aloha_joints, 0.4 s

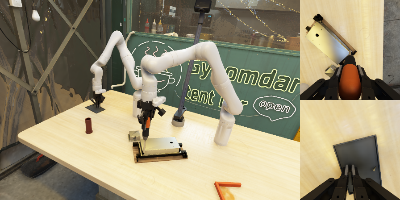R joints 65 -48 128 125 63 40 84, 144 -677 788, 0 0 -100, 91 -41 0, 6. L joints 51 40 20 62 -13 81 -115, 488 -55 1005, 0 0 -100, 99 -14 0, 35. Camera 1173 251 1484, -83 -36 -42, -43 90 8
[0.895, 0.698, 0.349, 1.075, -0.224, 1.406, -2.012, 0.41, 1.135, -0.834, 2.239, 2.177, 1.105, 0.706, 1.464, 0.07]

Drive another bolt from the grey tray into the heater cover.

[0.884, 0.694, 0.351, 1.022, -0.223, 1.461, -2.013, 0.30, 1.134, -0.835, 2.239, 2.177, 1.105, 0.706, 1.464, 0.00]
